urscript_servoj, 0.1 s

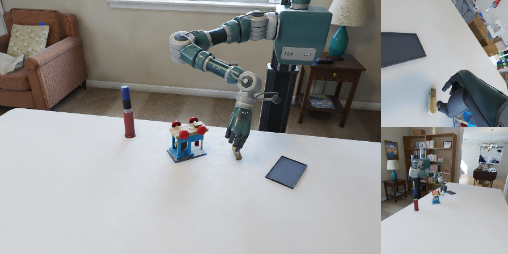R joints 74 59 -92 118 46 -76 64, 488 -207 59, -17 -17 -97, 98 -3 -17, 15, tips 15 25 124, 15 67 125, 6 44 74, -10 40 66, -22 40 59. Torso joints 644. Base. Camera 1397 -248 662, -85 -12 -51, -15 99 1
servoj([1.2828, 1.0300, -1.5980, 2.0571, 0.8021, -1.3312, 1.1149])
rq_move(215)
set_thumb([0.015, 0.025, 0.124])
set_index([0.015, 0.067, 0.125])
set_middle([0.006, 0.044, 0.074])
set_ring([-0.010, 0.040, 0.066])
set_little([-0.022, 0.040, 0.059])
set_torso([0.644])
set_base([0.000, 0.000, 0.0000])

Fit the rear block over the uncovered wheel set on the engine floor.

servoj([1.2623, 1.0324, -1.5857, 2.0903, 0.7637, -1.4140, 1.3976])
rq_move(213)
set_index([0.015, 0.069, 0.125])
set_middle([0.006, 0.044, 0.075])
set_ring([-0.010, 0.040, 0.067])
set_little([-0.021, 0.039, 0.060])
set_base([0.000, 0.000, 0.0001])
